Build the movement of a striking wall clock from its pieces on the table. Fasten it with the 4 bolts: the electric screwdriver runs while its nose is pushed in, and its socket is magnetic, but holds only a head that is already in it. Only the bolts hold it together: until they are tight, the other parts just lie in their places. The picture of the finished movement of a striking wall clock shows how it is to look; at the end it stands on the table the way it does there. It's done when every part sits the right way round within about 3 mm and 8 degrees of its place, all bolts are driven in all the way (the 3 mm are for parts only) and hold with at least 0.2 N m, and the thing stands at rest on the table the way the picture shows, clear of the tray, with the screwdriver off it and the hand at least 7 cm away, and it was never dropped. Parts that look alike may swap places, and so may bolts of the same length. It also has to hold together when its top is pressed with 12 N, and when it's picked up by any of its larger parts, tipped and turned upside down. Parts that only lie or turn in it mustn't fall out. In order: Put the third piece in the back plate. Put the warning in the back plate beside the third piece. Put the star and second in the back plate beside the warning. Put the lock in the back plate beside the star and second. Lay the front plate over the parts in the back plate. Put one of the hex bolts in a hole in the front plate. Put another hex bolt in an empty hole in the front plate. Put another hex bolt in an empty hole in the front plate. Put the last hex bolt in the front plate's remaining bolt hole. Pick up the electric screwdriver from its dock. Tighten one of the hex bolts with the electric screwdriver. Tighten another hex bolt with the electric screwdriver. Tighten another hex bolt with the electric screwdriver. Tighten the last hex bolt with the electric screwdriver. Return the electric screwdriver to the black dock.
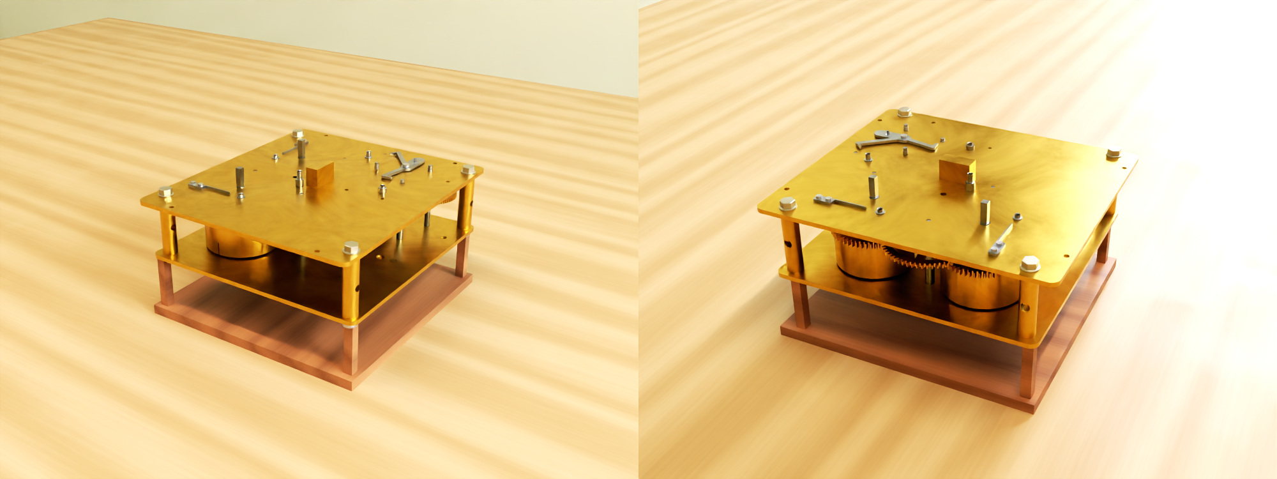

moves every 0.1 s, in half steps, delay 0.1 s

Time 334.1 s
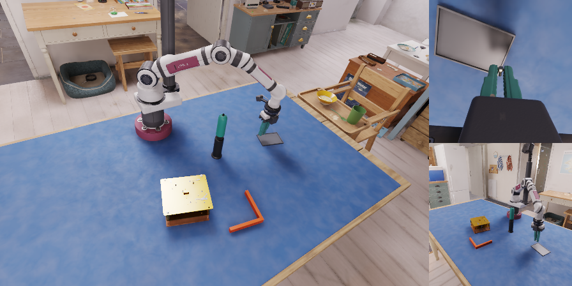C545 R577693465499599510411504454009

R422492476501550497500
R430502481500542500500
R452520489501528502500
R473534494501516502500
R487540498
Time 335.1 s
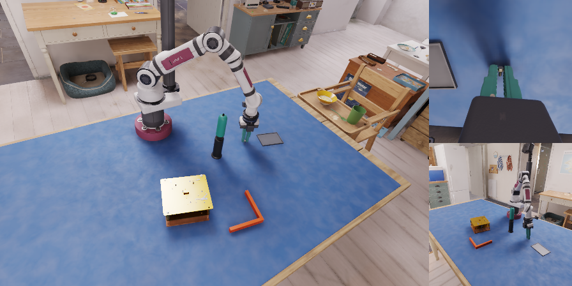C545 R559701461506599511401507491009

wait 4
R500502500500500500507
hold
R500502500500500500515
R500502500500500500504
R500496500500500500497
R502486499
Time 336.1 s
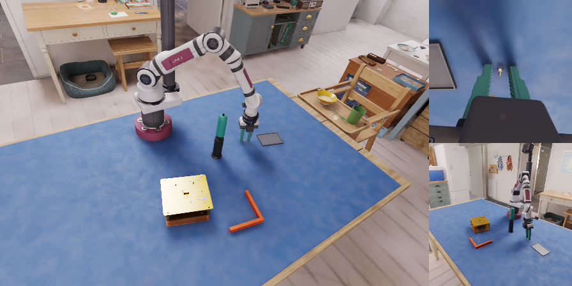C545 R559702461505599511401506491024

R502480499
R500478500500500500497
R500484500
R500492500500500500497
R500498500500500500496
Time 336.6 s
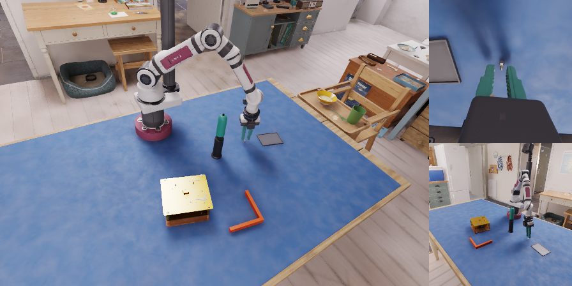C545 R559697461506599511401507491016

hold
hold
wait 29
R499502498501500502500
R499504492499498504500
R501506489496498508500
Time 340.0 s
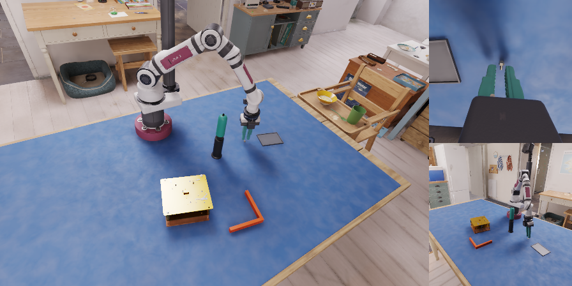C545 R559697460505599511401506491012

R502506489497498509500
R501504491498498507500
hold
hold
R500500500
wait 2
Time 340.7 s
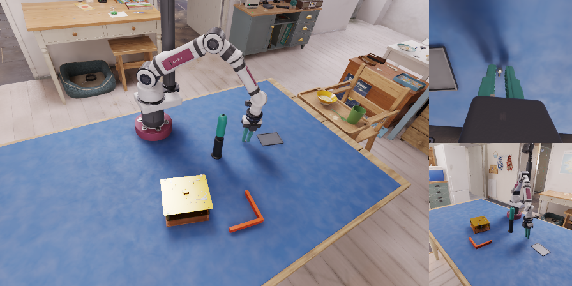C545 R559698458499600509401500489012

hold
R500502500
R500504500
R501508502
R501514502
R501516502
R501512502
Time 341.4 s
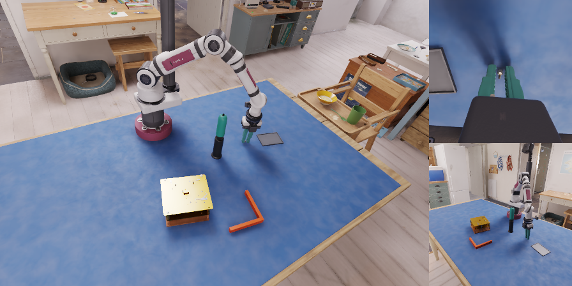C545 R559701458499600509401500489012

R500506500
R500502500
hold
R500500500500500500488
hold
hold
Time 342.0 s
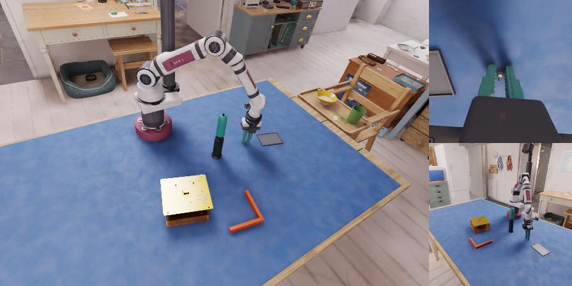C545 R559702459499600509401500489012

hold
R500498500
R500494500
R500488500
R500480500
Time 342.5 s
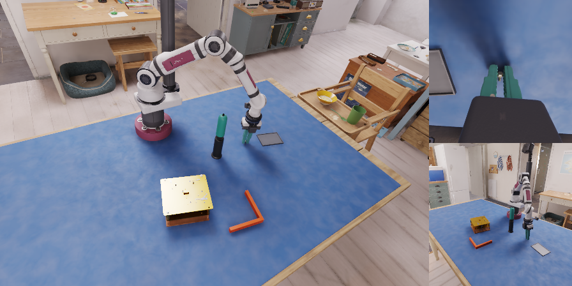C545 R559701458499600509401500489009

R500474500
R500478500
R500486500
R500494500
R500498500
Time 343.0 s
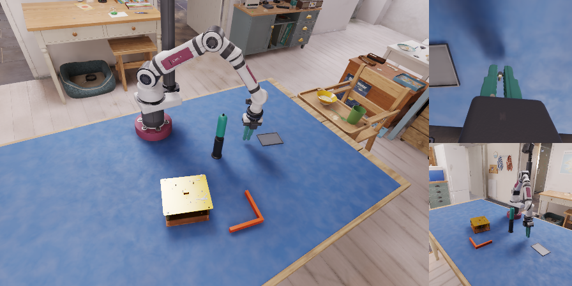C545 R559696458499600509401500489009

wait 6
R499500498
R502496487496502499500
R502494470489506499500
R501490441478514499500
R501484415470520498500
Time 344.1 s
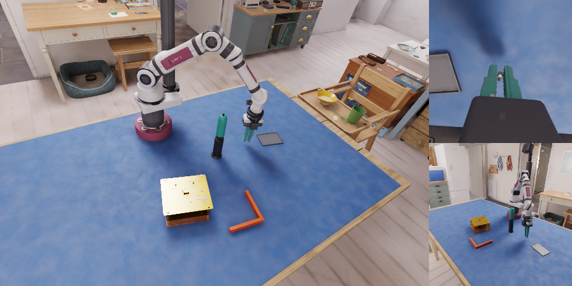C545 R559695453499600504400500493009

R498478399464522499500
R491476393460522501500
R486476391458524501500
R483476392459524503500
R476476392460524507500
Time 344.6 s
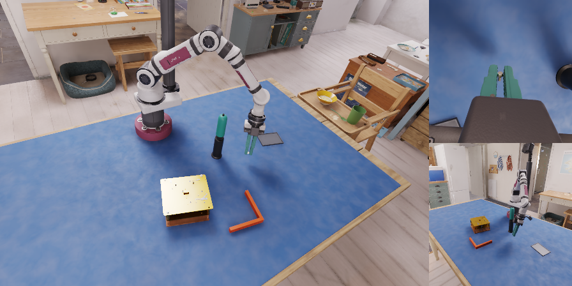C545 R557689426496596471401500514009

R471476396461524509500
R466474398461524509500
R459474398461522511500
R454474401462522513500
R450474407463524515500
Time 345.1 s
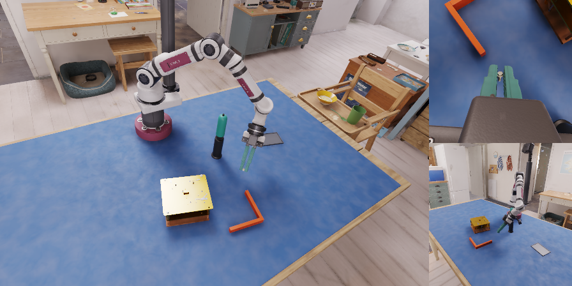C545 R547682398479580444407500535009

R446474408463524517500
R443474412465522516500
R438474415466522518500
R434472417468522519500
R431472420469522521500
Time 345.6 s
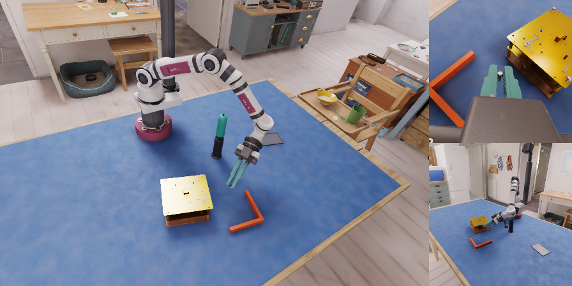C545 R531675374454555431417500555009

R428474425472522522500
R438488441475518521500
R450504458480514515500
R471520476489506510500
R491534492
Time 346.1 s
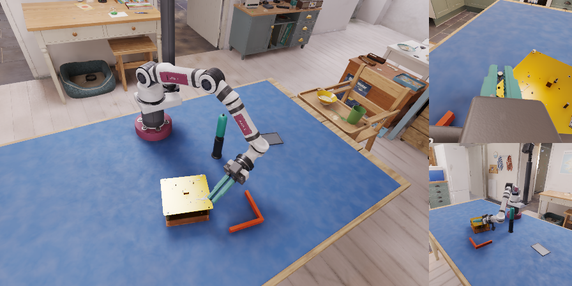C545 R514673357435531431427500568009

R498530501500500500500
R501518502
R500508500
R500504500
hold
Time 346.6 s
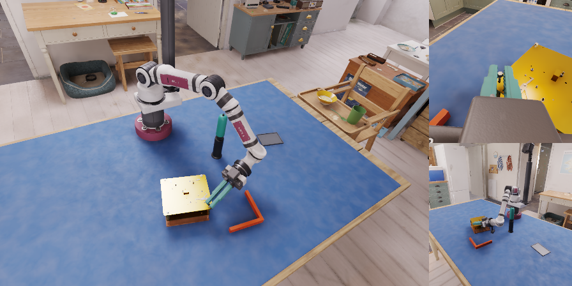C545 R514678357435531431427500568009

hold
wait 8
R500502500501500502500
hold
R500502500
hold
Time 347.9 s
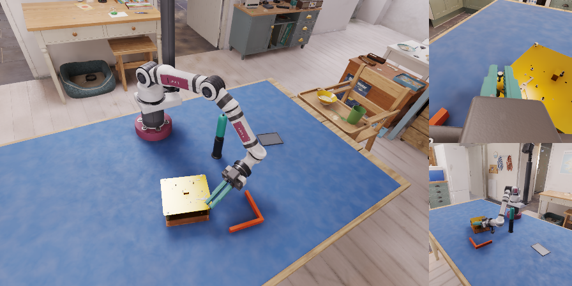C545 R514678357435530431427499569009

R500502500
hold
R500502500
hold
hold
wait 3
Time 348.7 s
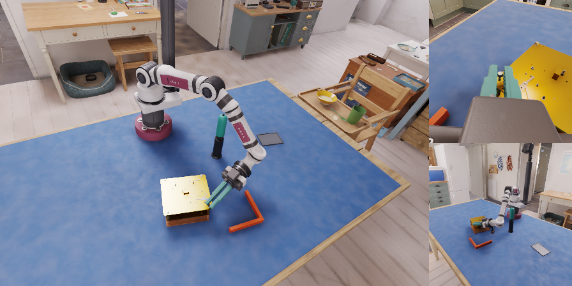C545 R514679357435530431427499568009

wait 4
R500502500
R500504500
R500504500
R500504500500500500515
R500502500500500500504
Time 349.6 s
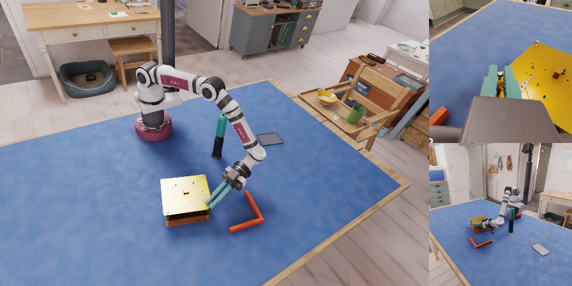C545 R514680357435530431427499569009

hold
hold
hold
hold
hold
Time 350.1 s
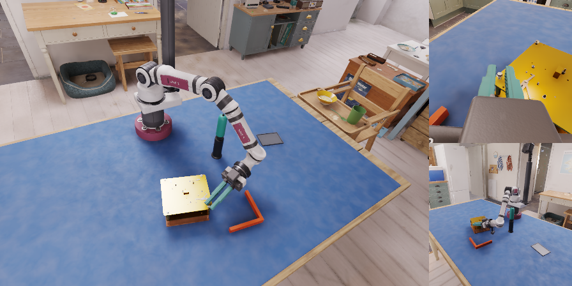C545 R514680357435530431427499568013

hold
hold
hold
hold
hold
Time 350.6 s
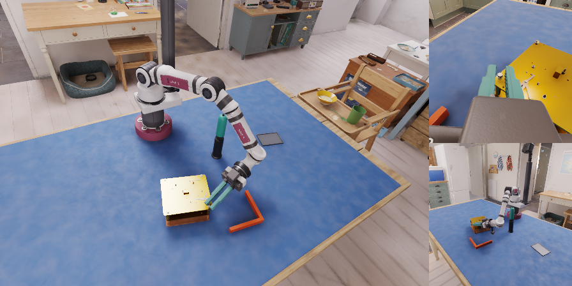C545 R514680357435530431427499568013

hold
hold
hold
hold
hold
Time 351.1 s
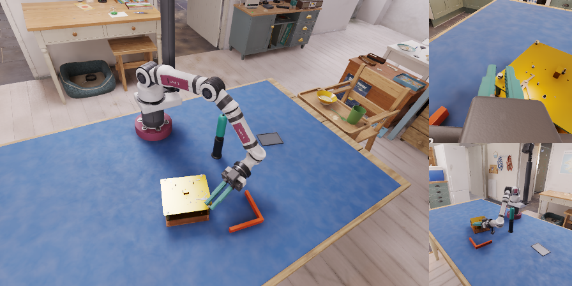C545 R514680357435530431427499568013

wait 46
R501500502
R504494505
R510484511
R515468520504498499500
R518452530511494496500
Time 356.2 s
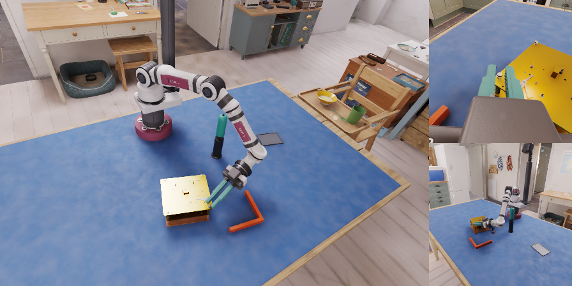C545 R515678359435530431427499568013

R524440545527488493500
R524436559539482491500
R525438569545478489500
R527446573549476488540
R524452576551474487540
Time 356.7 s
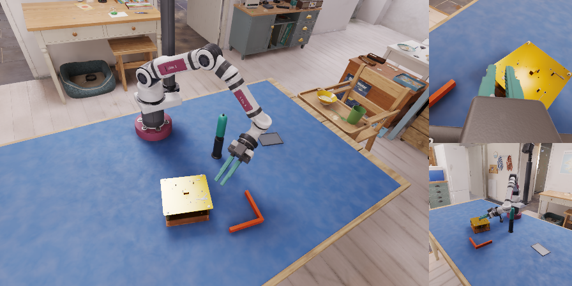C545 R522663372448553433418489555013

R519458576549472488540
R517468576547470488530
R517476576547470488500
R513482576547468490500
R508490575547468490500
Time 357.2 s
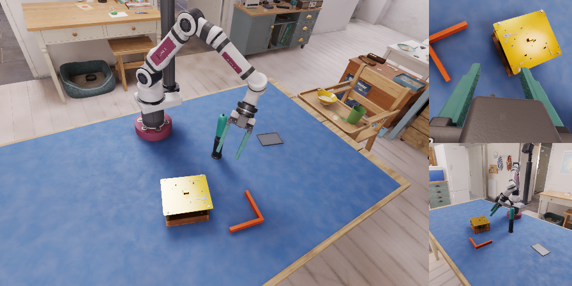C545 R528652393473584452404482523056

R507500576547468488500
R504506575546466487500
R501512571544466487500
R498518568540468489500
R494522559530478490500
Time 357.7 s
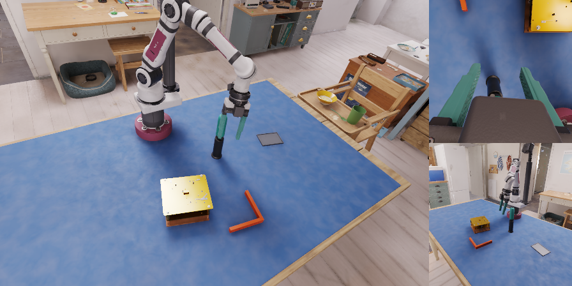C545 R529653415495599489402493481056

R491522549519488494500
R491518535
R494512521504498501500
R497506509
hold
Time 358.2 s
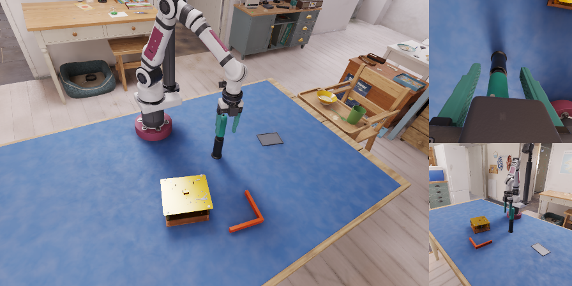C545 R528657424500600500404500473056

hold
hold
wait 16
R499502504
R499506509
R495510516
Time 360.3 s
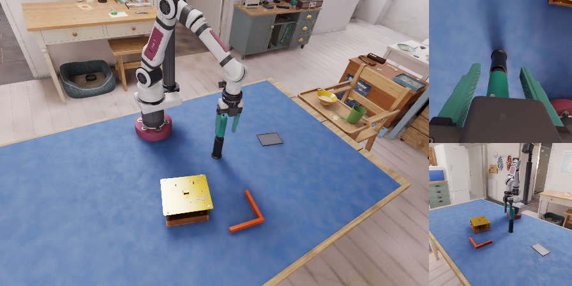C545 R528658425499600500404500472056

R493512523
R492516526
R491518528
R492516528
R495512523
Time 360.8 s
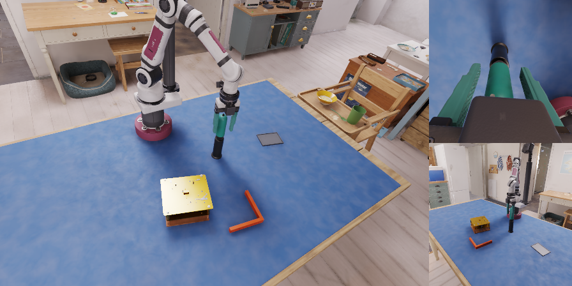C545 R526662432499600500404499473056

R497508516
R497506509
hold
hold
R500500500500500500460
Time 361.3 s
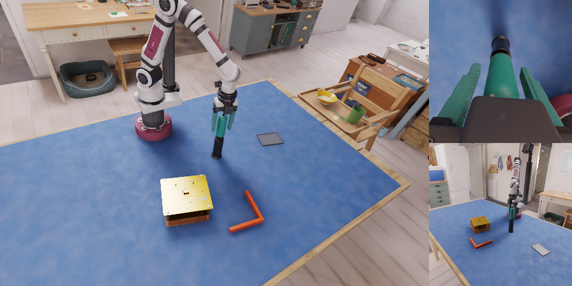C545 R525664435499600500404499473056

R500500500500500500460
R500500500500500500460
R500500500500500500462
hold
hold
R500498500
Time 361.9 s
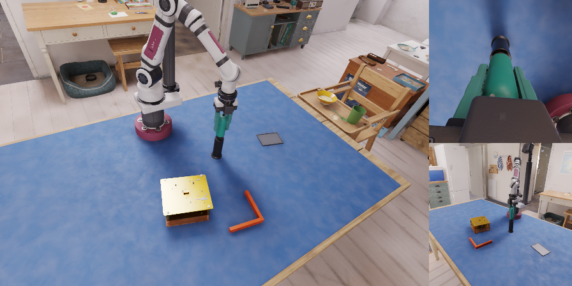C545 R525664435499600500404499473036

R500492500
R500484500
R500468500
R500454500
R500450500
R500450500
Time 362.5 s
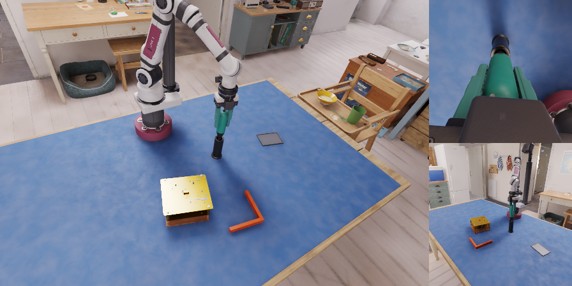C545 R525657435500600500404500472036

R500448500
R502448499
R500450500
R500452500
R502450499
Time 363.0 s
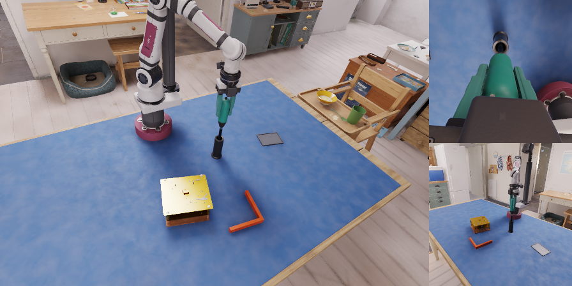C545 R525643435500600500404500472036

R502452499
R500464500
R500476500
R500488500
hold
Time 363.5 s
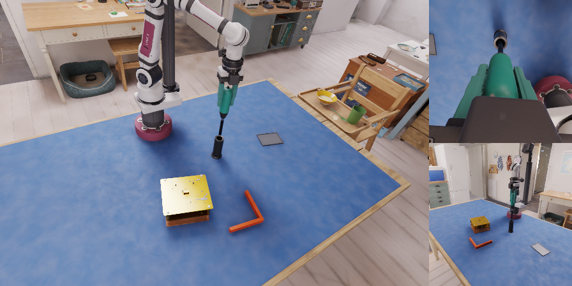C545 R525633435499600500404499472036

R500498500
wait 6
R501498497
R499498485
R496498470
R491500442
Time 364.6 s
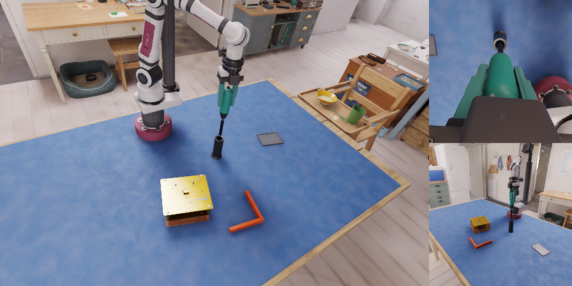C545 R525632433499600501404500472036

R487504418
R480506403
R472506398
R464506398
R459508404
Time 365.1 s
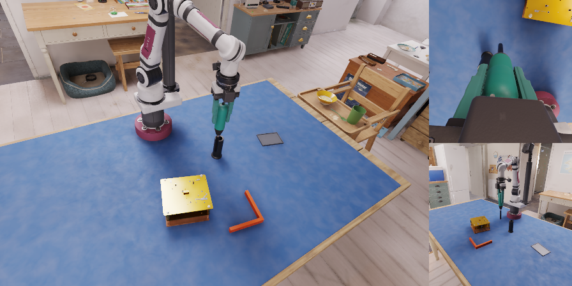C545 R519634409500600502404500472036

R457512415
R460514431
R471516451
R479518469
R489518485
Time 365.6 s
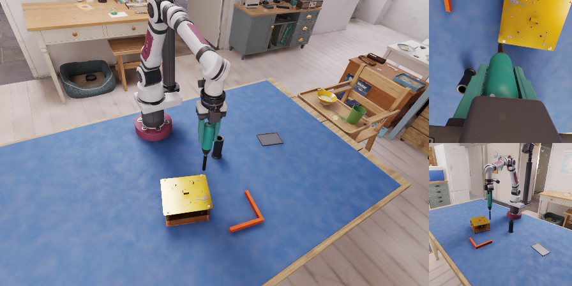C545 R509638391500600501404500473036

R496520495
R499514498
R500506500
R500502500
hold
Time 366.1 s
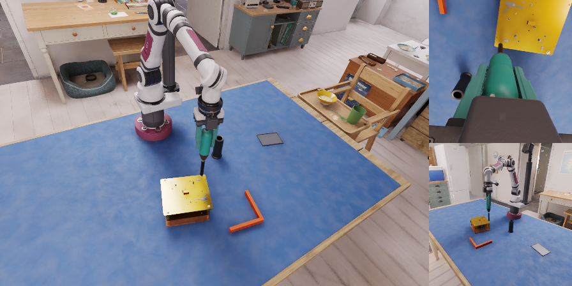C545 R508643389499600500404500472036

hold
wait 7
R500502500
R500504500
R500504500
R500502500
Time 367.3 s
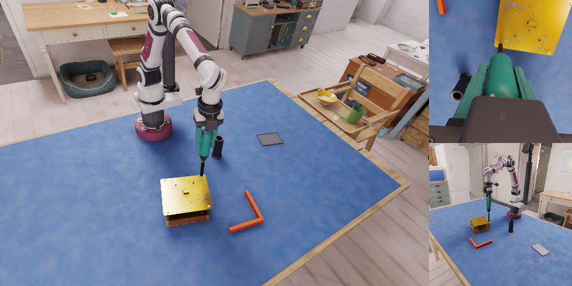C545 R508644389499600500404499472036

R500502500
R500502500
R500504500
R500506500
R500506500
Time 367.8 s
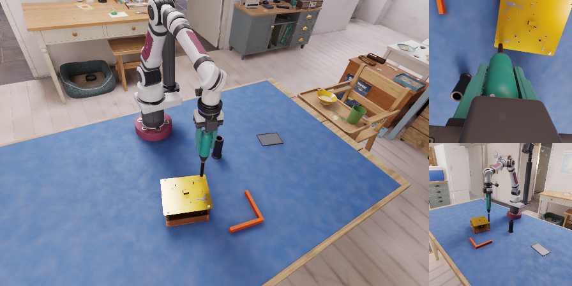C545 R508644389500600500404500472036

R500506500
hold
hold
hold
R500506500
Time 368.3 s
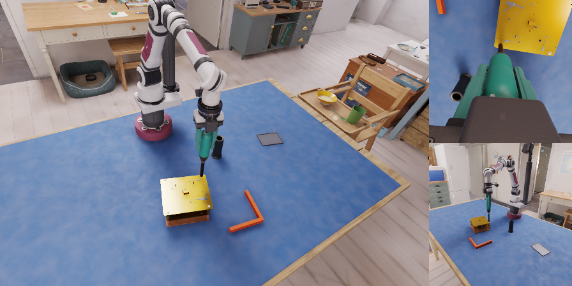C545 R508645389499600500404499472036

hold
R500506500
hold
R500506500
hold
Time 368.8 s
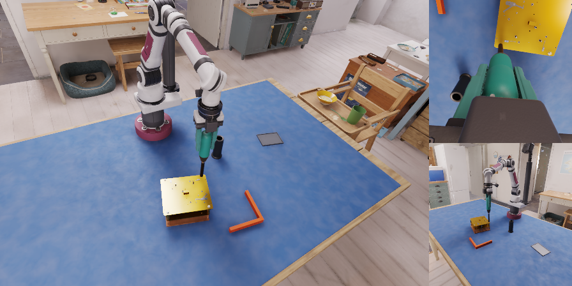C545 R508645389499600500404499472036

R500506500
hold
R500506500
hold
R500506500
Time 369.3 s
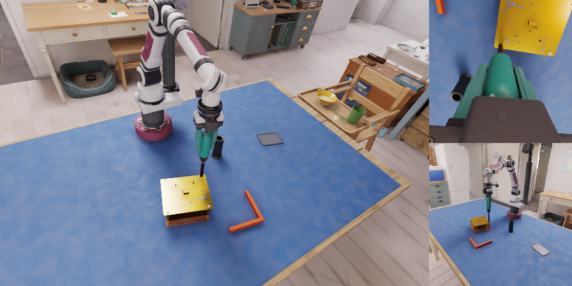C545 R508645389499600500404499472036

hold
R500506500
R500508500
hold
hold
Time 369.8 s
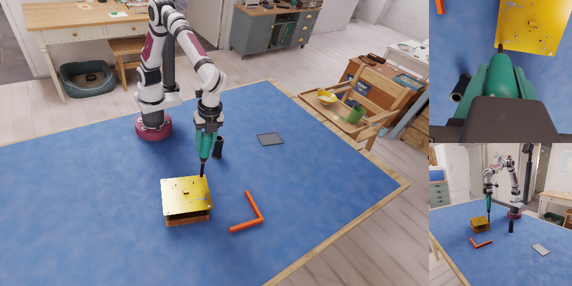C545 R508646389499600500404499472036

hold
R500506500
hold
R500506500
hold
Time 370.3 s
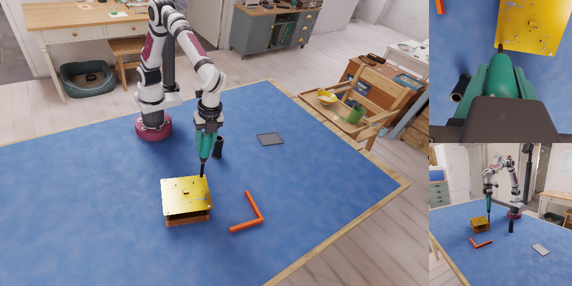C545 R508646389499600500404499472036

R500508500
hold
hold
hold
hold
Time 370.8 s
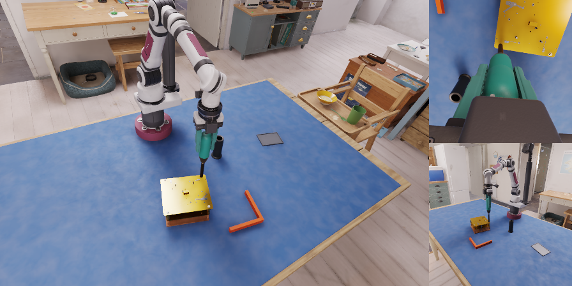C545 R508646389499600500404499472036

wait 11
R500504500
R500502500
R500496500
R500492500
R501484497
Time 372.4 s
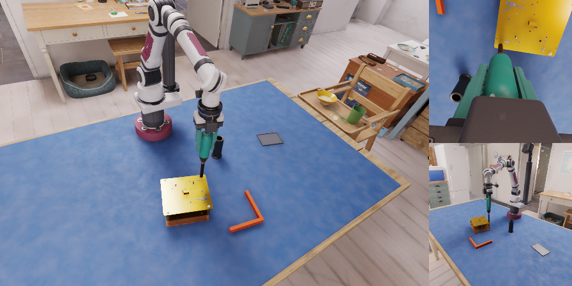C545 R508645389499600500404499472036

R503470491
R513470462
R521478432501498502500
R526484415
R526490409
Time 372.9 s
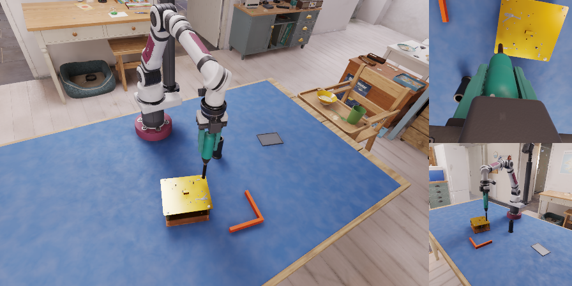C545 R511639379498600502404499472036

R521496411
R517502418495502497500
R509510440
R503516465
R501516485499500498500
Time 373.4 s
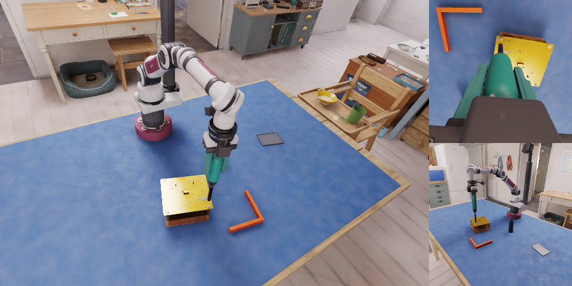C545 R515640360499600501404499473036

R501510496
R500504500
R500500500
hold
hold
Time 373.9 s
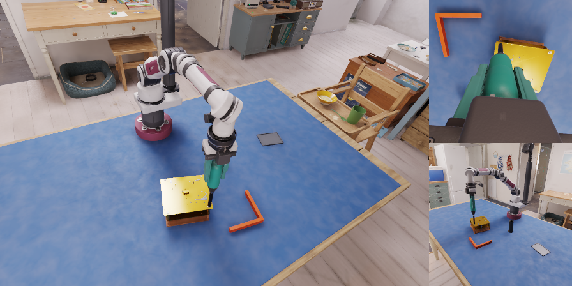C545 R515642358500600500404500473036

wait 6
R500500500
R500504500
R498506501
R498504501
R501502502
